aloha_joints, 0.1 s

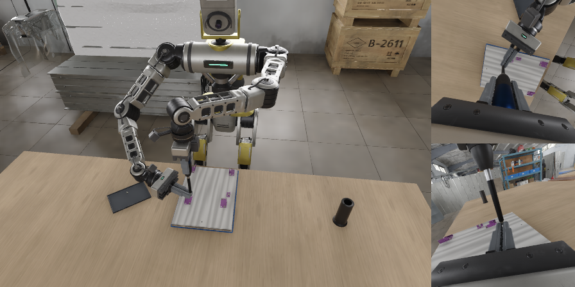R joints 43 35 -66 70 -24 42 -109, 523 -49 833, 27 95 -13, 96 -28 0, 2. L joints 92 -4 -85 51 -92 96 -33, 526 -39 973, 0 0 -100, -100 -4 0, 31. Torso joints 387. Base. Camera 1140 176 1590, -76 -15 -63, -17 99 -3
[1.611, -0.061, -1.475, 0.897, -1.598, 1.671, -0.574, 0.28, 0.750, 0.609, -1.158, 1.218, -0.415, 0.736, -1.907, 0.02, 0.387, 0.000, 0.000, 0.000]

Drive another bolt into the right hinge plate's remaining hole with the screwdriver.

[1.600, -0.060, -1.482, 0.901, -1.604, 1.660, -0.572, 0.00, 0.750, 0.609, -1.156, 1.220, -0.413, 0.737, -1.908, 0.04, 0.387, 0.000, 0.000, 0.000]
